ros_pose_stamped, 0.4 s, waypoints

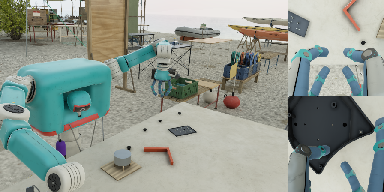R 558 -504 95, -24 -29 -93, 58 72 -38, 31, tips 0 -23 122, 83 0 118, 0 21 121, -82 0 118. L 390 290 287, 0 0 -100, 71 -71 0, 39, tips 0 26 123, 26 0 123, 0 -26 123, -26 0 123. Base. Camera 1049 -732 675, -57 76 -32, 79 61 5
right_pose: {position: {x: 0.5580, y: -0.5042, z: 0.0955}, orientation: {x: -0.328, y: -0.925, z: 0.180, w: 0.068}}
right_gripper: {position: 0.0307}
right_thumb: {thumb_x: 0.0000, thumb_y: -0.0229, thumb_z: 0.1217}
right_index: {index_x: 0.0828, index_y: 0.0000, index_z: 0.1184}
right_middle: {middle_x: 0.0000, middle_y: 0.0211, middle_z: 0.1215}
right_ring: {ring_x: -0.0823, ring_y: 0.0000, ring_z: 0.1179}
left_pose: {position: {x: 0.3902, y: 0.2901, z: 0.2871}, orientation: {x: -0.924, y: -0.382, z: 0.002, w: 0.001}}
left_gripper: {position: 0.0395}
left_thumb: {thumb_x: 0.0000, thumb_y: 0.0265, thumb_z: 0.1230}
left_index: {index_x: 0.0262, index_y: 0.0000, index_z: 0.1234}
left_middle: {middle_x: 0.0000, middle_y: -0.0264, middle_z: 0.1229}
left_ring: {ring_x: -0.0264, ring_y: 0.0000, ring_z: 0.1232}
base: {forward: 0.0000, left: 0.0000, turn_left: 0.000}

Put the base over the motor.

right_pose: {position: {x: 0.5566, y: -0.5044, z: 0.0924}, orientation: {x: -0.328, y: -0.925, z: 0.180, w: 0.068}}
right_gripper: {position: 0.0000}
right_thumb: {thumb_x: 0.0000, thumb_y: -0.0060, thumb_z: 0.1157}
right_index: {index_x: 0.0833, index_y: 0.0000, index_z: 0.1177}
right_middle: {middle_x: 0.0000, middle_y: 0.0004, middle_z: 0.1124}
right_ring: {ring_x: -0.0833, ring_y: 0.0000, ring_z: 0.1179}
left_pose: {position: {x: 0.3901, y: 0.2902, z: 0.2871}, orientation: {x: -0.924, y: -0.383, z: 0.002, w: 0.003}}
left_gripper: {position: 0.0397}
left_thumb: {thumb_x: 0.0000, thumb_y: 0.0271, thumb_z: 0.1233}
left_index: {index_x: 0.0261, index_y: 0.0000, index_z: 0.1234}
left_middle: {middle_x: 0.0000, middle_y: -0.0267, middle_z: 0.1230}
left_ring: {ring_x: -0.0268, ring_y: 0.0000, ring_z: 0.1233}
